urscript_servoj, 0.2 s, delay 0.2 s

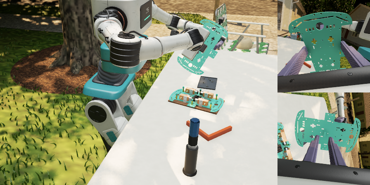R joints 91 62 -97 122 -41 32 -122, 391 -21 276, 4 91 -41, 45 35 82, 27. L joints 43 51 -51 91 -22 71 -69, 417 82 277, -20 -98 10, -89 22 40, 98. Torso joints 345. Base. Camera 451 -1186 658, -25 85 -47, 96 27 -1
servoj([1.5958, 1.0795, -1.6928, 2.1306, -0.7230, 0.5553, -2.1368]) # right
rq_move(202) # right
servoj([0.7488, 0.8843, -0.8972, 1.5900, -0.3771, 1.2402, -1.2059]) # left
rq_move(60) # left
set_torso([0.345])
set_base([0.000, 0.000, 0.0000])

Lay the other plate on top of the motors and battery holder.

servoj([1.5860, 1.0332, -1.7096, 2.1257, -0.7549, 0.5090, -2.1160]) # right
servoj([0.7471, 0.8830, -0.8993, 1.5866, -0.3805, 1.2417, -1.2098]) # left
rq_move(80) # left
set_torso([0.347])
set_base([0.000, 0.000, -0.0004])
